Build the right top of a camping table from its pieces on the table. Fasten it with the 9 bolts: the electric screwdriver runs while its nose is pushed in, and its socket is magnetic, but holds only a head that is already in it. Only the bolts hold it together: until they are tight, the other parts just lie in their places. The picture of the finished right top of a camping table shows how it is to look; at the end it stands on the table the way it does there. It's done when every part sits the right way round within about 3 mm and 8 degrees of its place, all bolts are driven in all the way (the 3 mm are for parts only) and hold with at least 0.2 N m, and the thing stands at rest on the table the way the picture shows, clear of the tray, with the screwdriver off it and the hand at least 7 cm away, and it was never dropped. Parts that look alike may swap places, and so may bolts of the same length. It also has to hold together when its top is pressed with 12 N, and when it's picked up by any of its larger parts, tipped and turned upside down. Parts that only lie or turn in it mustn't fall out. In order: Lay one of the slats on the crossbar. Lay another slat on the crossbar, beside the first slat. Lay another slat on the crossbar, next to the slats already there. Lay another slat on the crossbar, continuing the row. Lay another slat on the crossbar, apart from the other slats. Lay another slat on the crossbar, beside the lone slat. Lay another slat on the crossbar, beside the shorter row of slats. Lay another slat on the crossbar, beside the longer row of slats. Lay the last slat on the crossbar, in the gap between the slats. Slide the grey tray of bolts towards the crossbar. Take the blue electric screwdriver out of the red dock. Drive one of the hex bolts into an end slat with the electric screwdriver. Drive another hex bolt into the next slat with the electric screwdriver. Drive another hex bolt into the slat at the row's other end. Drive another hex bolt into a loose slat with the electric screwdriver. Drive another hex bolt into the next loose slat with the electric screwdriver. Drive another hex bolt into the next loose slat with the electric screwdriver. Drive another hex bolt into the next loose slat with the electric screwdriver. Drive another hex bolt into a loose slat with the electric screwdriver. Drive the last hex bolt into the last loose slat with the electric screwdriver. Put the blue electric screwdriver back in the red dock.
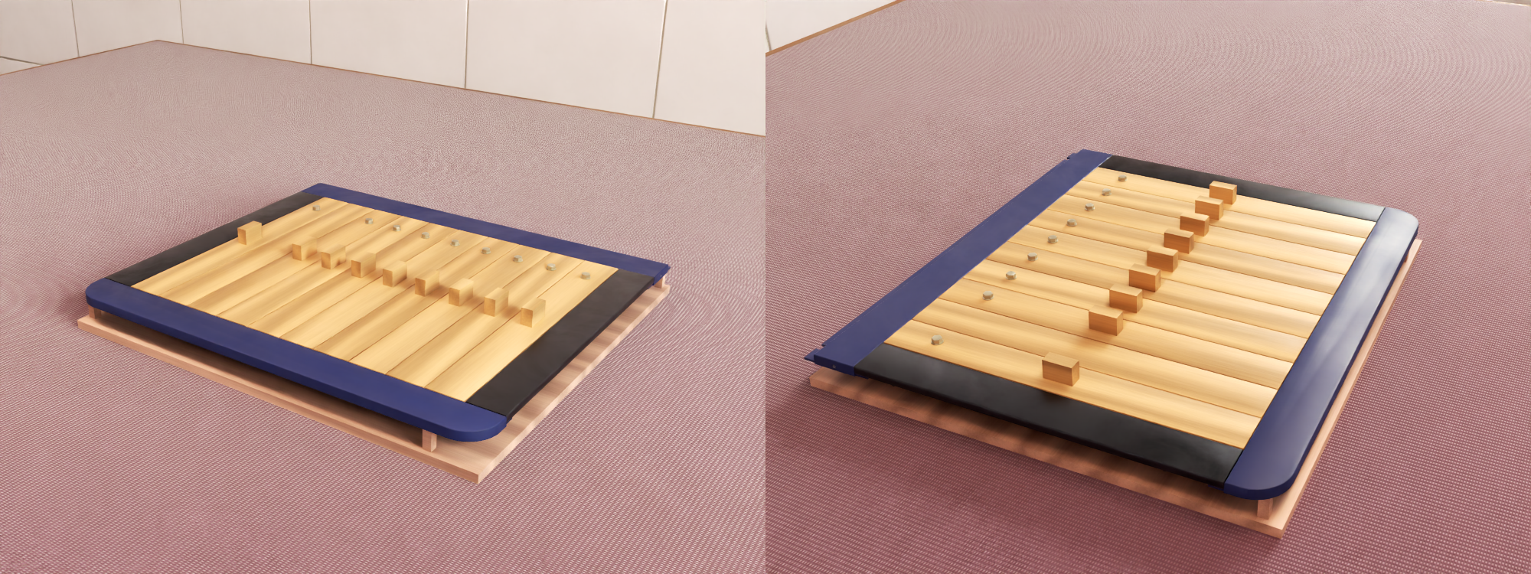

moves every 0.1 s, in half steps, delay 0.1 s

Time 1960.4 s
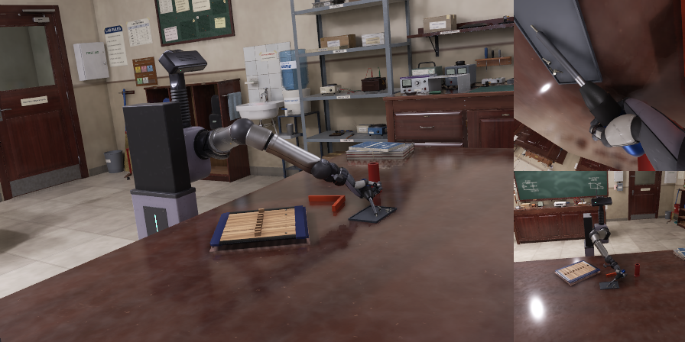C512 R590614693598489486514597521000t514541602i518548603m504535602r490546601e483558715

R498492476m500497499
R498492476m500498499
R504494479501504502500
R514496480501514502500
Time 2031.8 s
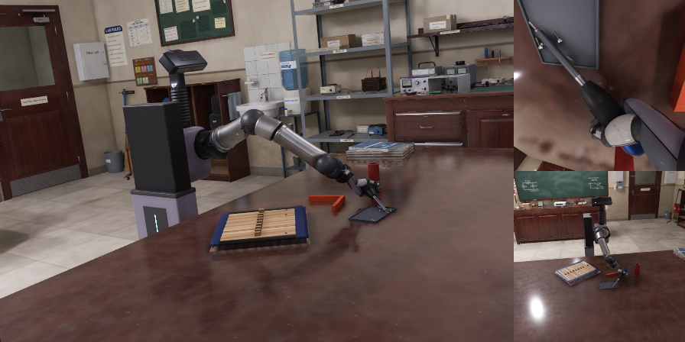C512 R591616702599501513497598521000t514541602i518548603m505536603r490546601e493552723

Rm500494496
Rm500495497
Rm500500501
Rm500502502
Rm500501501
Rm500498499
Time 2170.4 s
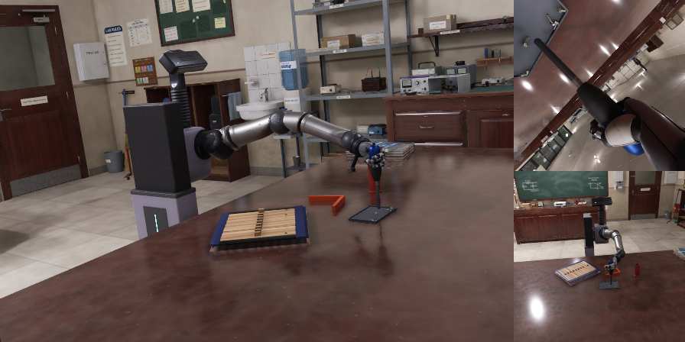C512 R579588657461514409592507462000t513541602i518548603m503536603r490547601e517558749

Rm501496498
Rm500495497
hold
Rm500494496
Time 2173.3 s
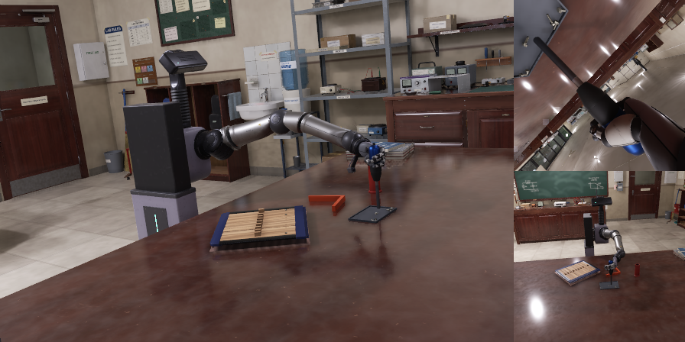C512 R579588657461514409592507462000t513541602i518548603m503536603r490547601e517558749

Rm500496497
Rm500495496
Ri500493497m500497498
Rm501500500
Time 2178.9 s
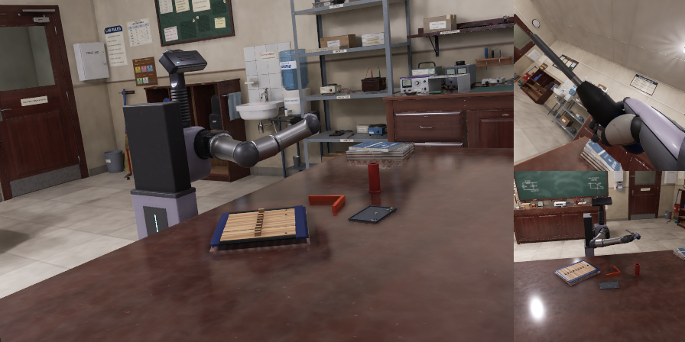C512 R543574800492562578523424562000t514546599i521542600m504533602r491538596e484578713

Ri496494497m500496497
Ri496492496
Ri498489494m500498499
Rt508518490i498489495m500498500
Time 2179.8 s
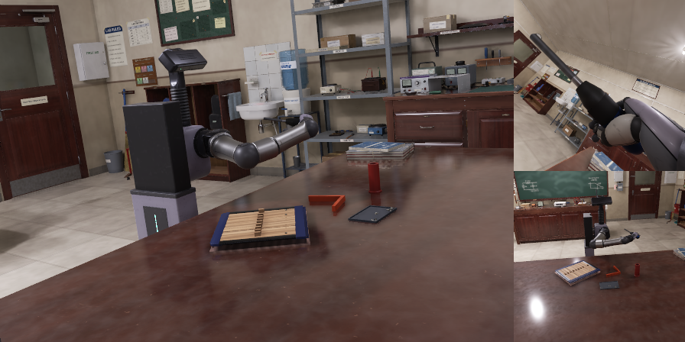C512 R539574803487558581521422559000t513546599i520543601m504533601r491538596e484580713

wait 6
Rm500496497
Ri497490495
hold
hold
Ri495492497
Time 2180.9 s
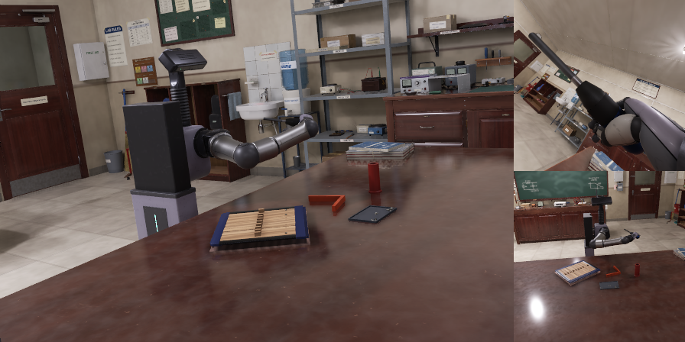C512 R539574803487558580521422559000t514546599i522542600m504532601r491537595e484580713

hold
Ri496491496
Ri498488494m500497499
Rm500498500
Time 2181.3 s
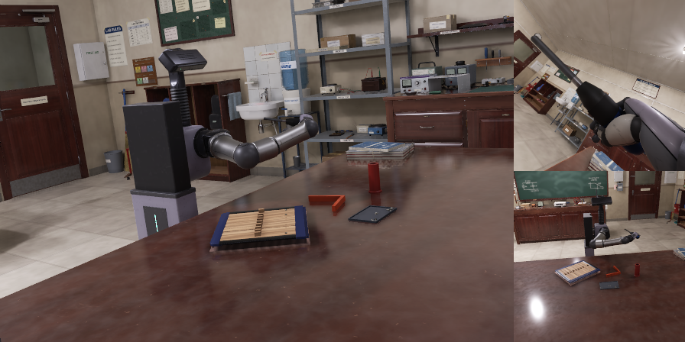C512 R539574803487558580521422559000t512546599i518543601m504532600r491537595e484580713

Ri497489494
hold
hold
Ri497490495m500497498
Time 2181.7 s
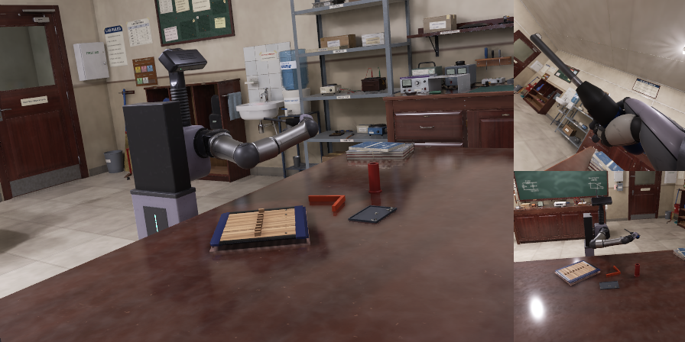C512 R539574803487558580521422559000t513545599i520542601m504532601r491537595e484580713

hold
hold
hold
hold
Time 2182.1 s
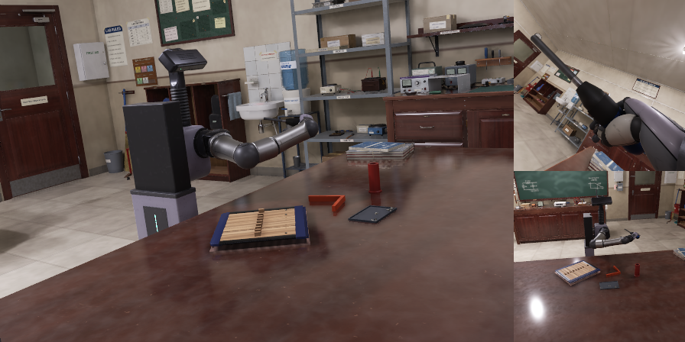C512 R539574803487558580521422559000t512546599i518542601m504532600r491537595e484580713

Rm500498499
Ri498489494r500499499
Rt509519489
hold
Ri497490496m500497499
Rt507518490
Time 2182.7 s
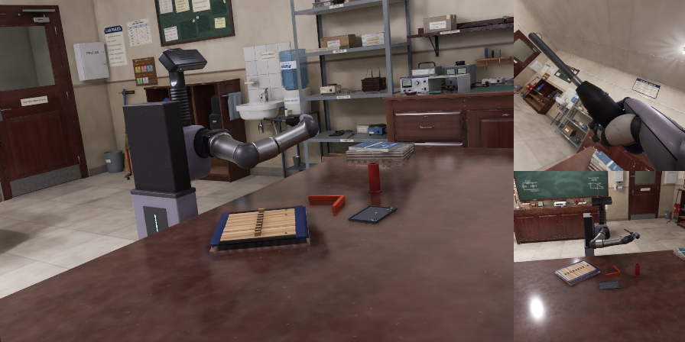C512 R539574803487558580521422559000t514546599i520542600m504532601r490537595e484580713

Ri497489495
Rt510519489i500488493m500499500
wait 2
Ri500489494m500500501
hold
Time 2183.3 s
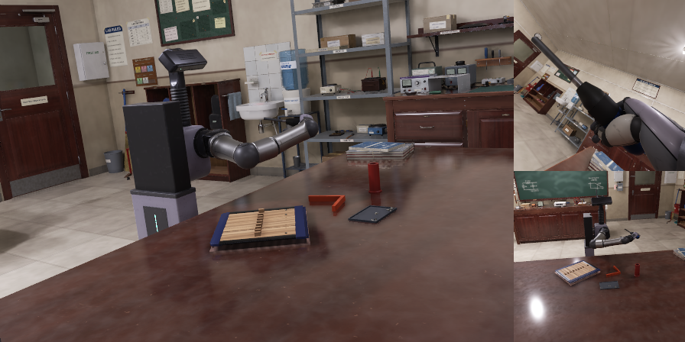C512 R539574803487558580521422559000t511546599i517542600m504531600r490537595e484580713

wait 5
Rt511519489
hold
hold
hold
hold
Rr500500501
hold
Rt511520488
Rr501499499
Rr501498499
hold
Rr499500500
hold
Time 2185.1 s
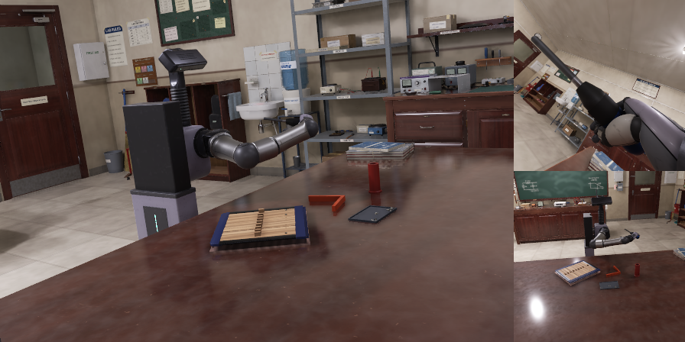C512 R539574803487558580521422559000t512546599i517542600m504531600r491537595e484580713

hold
Rr501499500
hold
hold
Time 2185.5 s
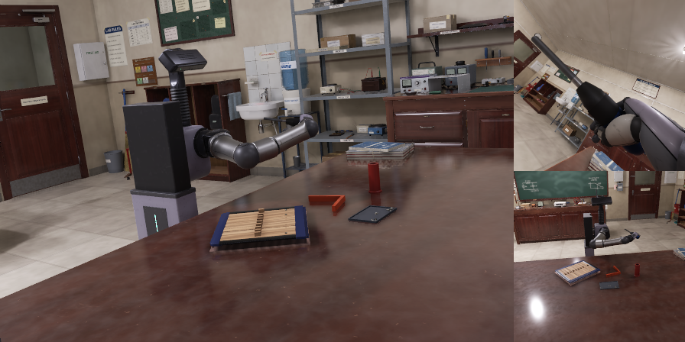C512 R539574803487558580521422559000t512546599i517542600m504531600r490537596e484580713

hold
hold
Rm500500501
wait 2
Rt512520488m500501501
hold
Rm500500501
Rm500498500
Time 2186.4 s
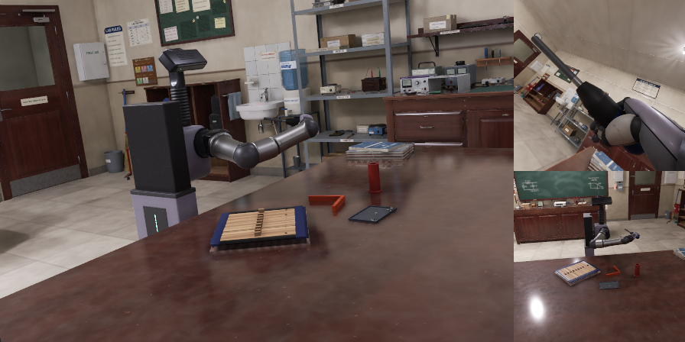C512 R539574803487558580521422559000t512546599i518542600m504532600r491537596e484580713

hold
hold
Rm500499500
hold
hold
hold
Rt512520487
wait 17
Rr499500500
Rt512521487
hold
hold
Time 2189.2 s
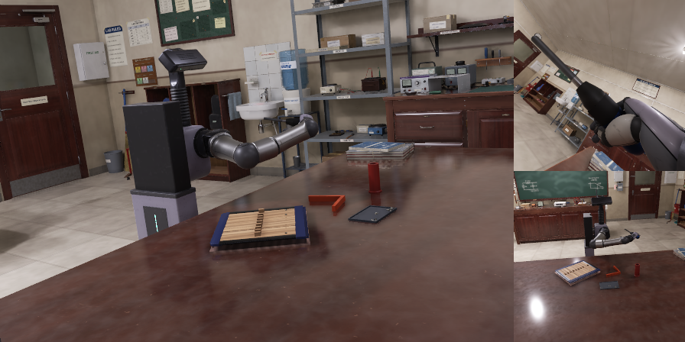C512 R539574803487558580521422559000t512546599i518542600m504531600r490537596e484580713

hold
hold
hold
hold
hold
Rm500500501
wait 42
R504498500498502501500
R519498493499508503500
R540498486500518504500
R563498477501532506500
R583498472502542508500
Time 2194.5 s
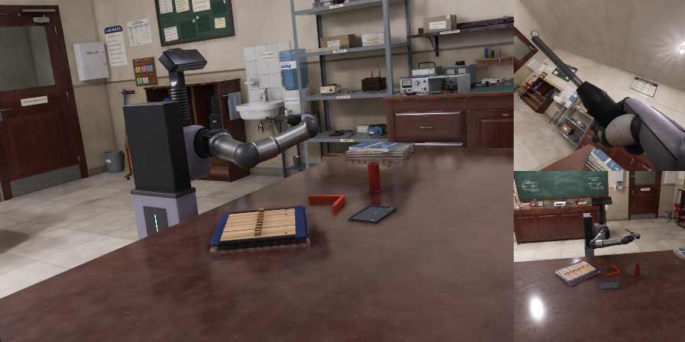C512 R543574801491558581526423558000t512546599i518542600m504531600r490537596e484579713

R594498471502548508500
R598496469502550508500
R598498466502550508500
R598498462502552508500
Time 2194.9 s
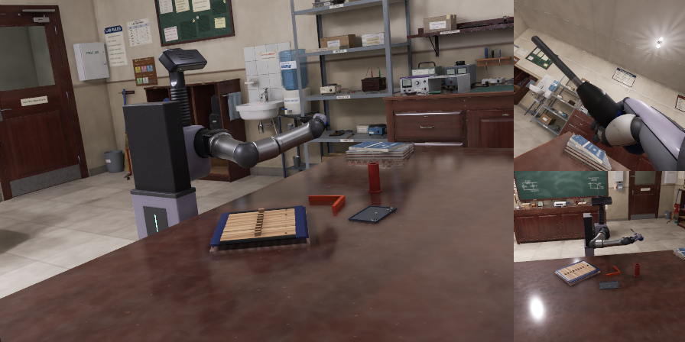C512 R556574797506556582541423549000t512546599i518542600m504531600r490537596e484579713

R595498457501552506500
R592500451500552507500
R588502444498552508500
R583506440497552506500
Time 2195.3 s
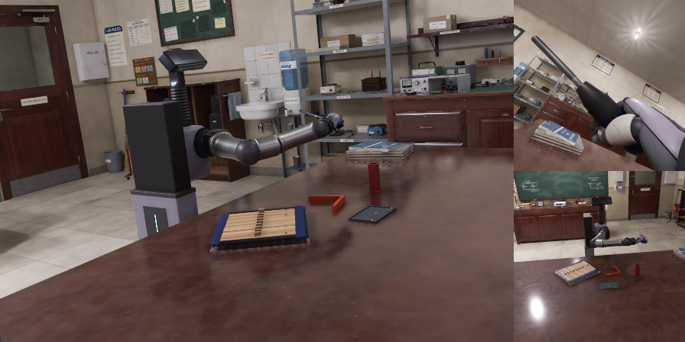C512 R572574790527556578556425535000t512546599i518542600m504531600r490537596e486576714

R579506433496552505500
R576508428494552506500
R573510423494552506500
R569512420492550507500
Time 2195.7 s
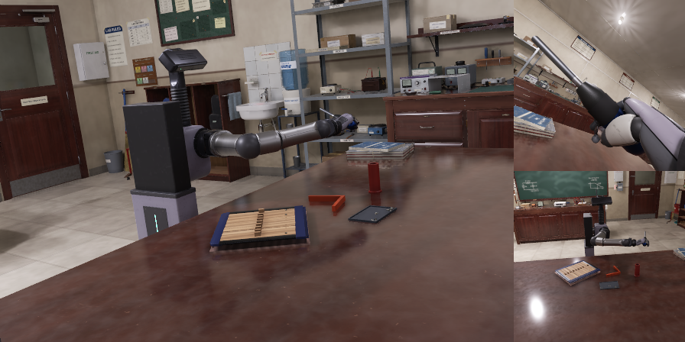C512 R586575780545559567566428518000t512546599i518542600m504531600r490537596e486570715

R565512416492550507500
R558510413490550506500
R553508412490552506500
R545508409488550507500
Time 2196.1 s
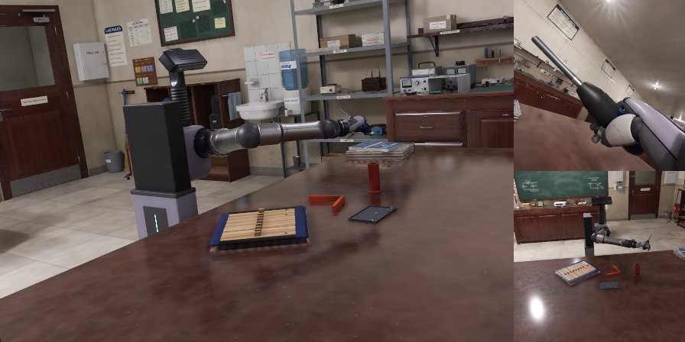C512 R598578766559563550572431502000t512546599i518542600m504531600r490537596e488562717

R540510405488550507500e515440530
R535510401485550506500
R531508401483550507500
R523506401483550507500
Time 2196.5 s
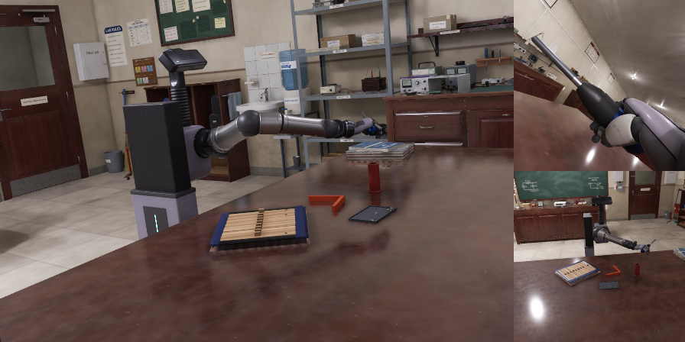C512 R605580751568568529573433486000t512546599i518542600m504531600r490537596e490552721

R516506400484550509500
R508504398484550509500
R500502396484548509500
R491498397483548510500
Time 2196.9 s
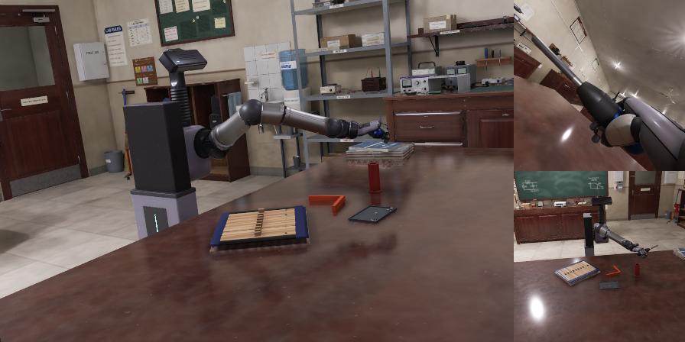C512 R609582734569572504570434472000t512546599i518542600m504531600r490537596e493543728

R484494396483548510500
R478492397483548510500
R473490398484548512500
R466490397484548512500
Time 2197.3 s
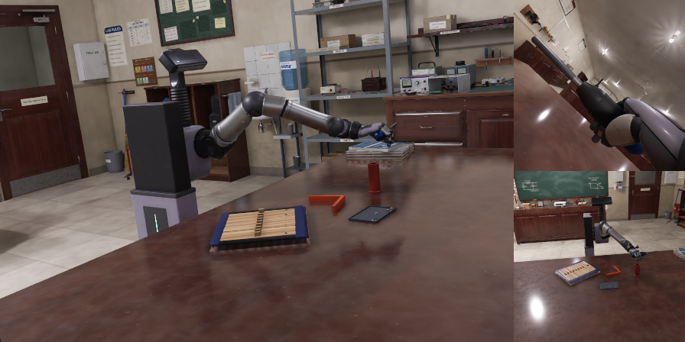C512 R608583717563575480565435460000t512546599i518542600m504531600r490537596e496537735

R459492401485548513500
R452492405486550512500
R445494409489550513500
R441496414490550515500
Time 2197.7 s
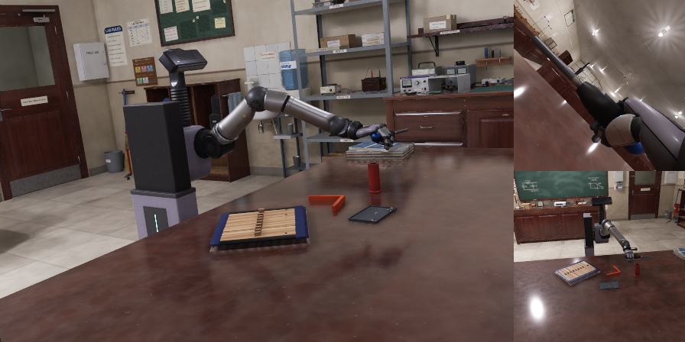C512 R601582699547576456555435448000t512546599i518542600m504531600r490537596e500534742

R438498421493550516500
R433504428496550516500
R430514439502550515500
R425526451505548516500
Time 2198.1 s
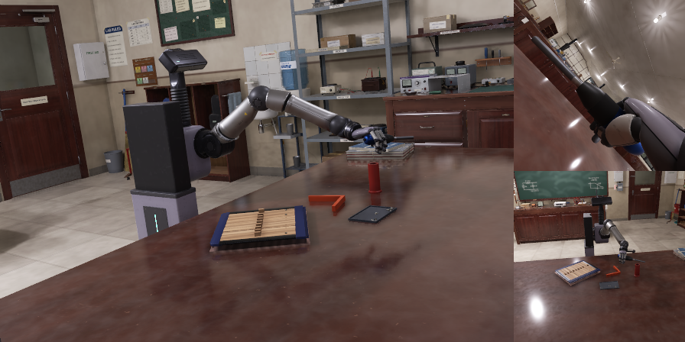C512 R593582687530577444546437438000t512546599i518542600m504531600r490537596e502534744

R422538462509548516500
R420550474512548514500
R419562484516548512500e511520491
R420574493519548512500
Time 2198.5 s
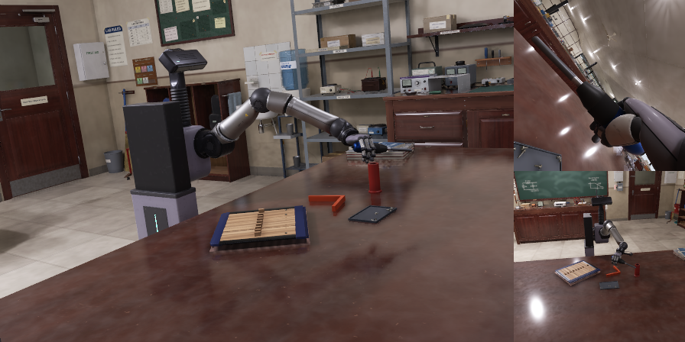C512 R581588679508581442533443425000t512546599i518542600m504531600r490537596e503536743

R418578501519548512500
R417582509519548510500
R414582515518548508500r501499499e512526489
R417582520516546507500
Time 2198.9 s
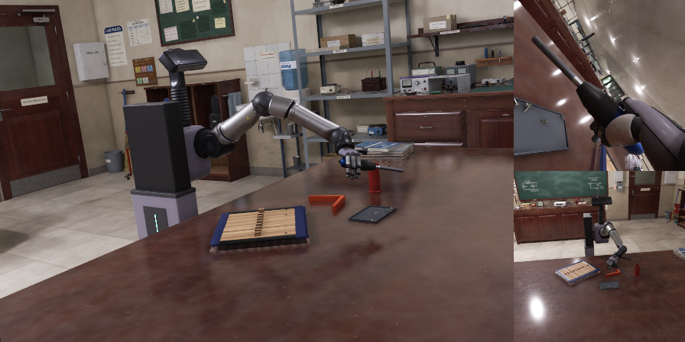C512 R568601678489586451514452413000t512546599i518542600m504531600r490537596e504540741

R424578521514542508500
R438572517511534507500
R459562510507522505500i499488494r500501500
R478548506
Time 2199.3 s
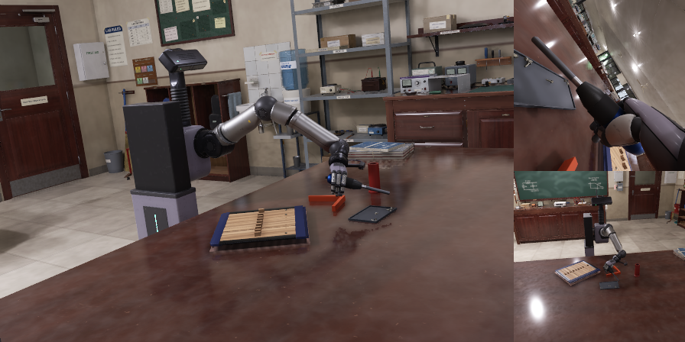C512 R556614681475589462495460409000t512546599i518542600m504531600r491537595e506544739

R490528503
hold
R498500501501500497500
hold
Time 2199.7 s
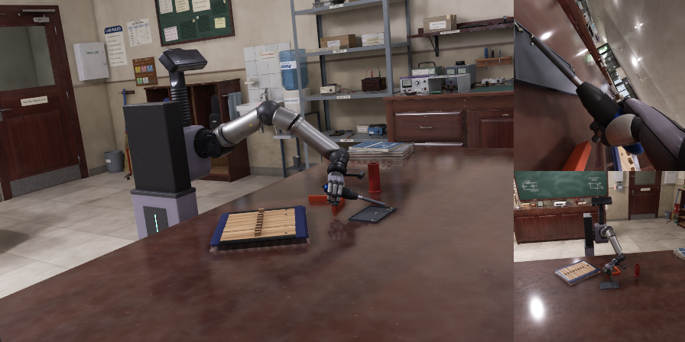C512 R553621681472589465491461408000t512546599i518542600m504531600r491538595e507548738

hold
R499496503
Rr500501500
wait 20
Rr499501501
hold
hold
